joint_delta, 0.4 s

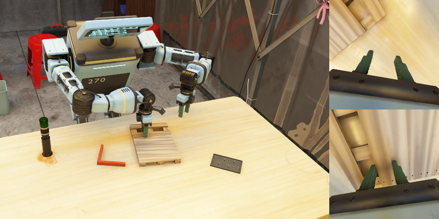R joints 110 -5 -94 89 77 -88 16, 412 113 40, 5 -1 -100, 98 -20 5, 38. L joints 103 71 -69 125 87 -96 83, 416 330 123, 0 -1 -100, -51 86 -1, 52. Torso joints 359. Base. Camera 1783 -513 1150, -74 40 -54, 42 90 9

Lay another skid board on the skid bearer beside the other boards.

R500501500501500500500515 B500500500
